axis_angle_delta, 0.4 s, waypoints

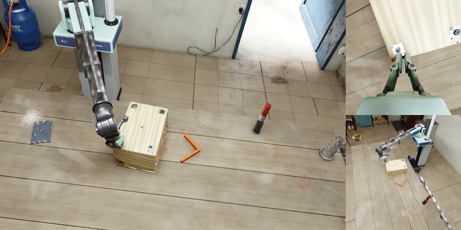R 784 401 184, -31 10 -95, 33 94 -1, 6. Base. Camera 1567 637 1339, -66 -1 -75, -10 99 8

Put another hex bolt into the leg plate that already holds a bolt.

position: 0.0 0.0 -0.2; rotation: -0.96 -0.21 -0.18 0.1; gripper: 0.0
base: 0.0 0.0 0.0
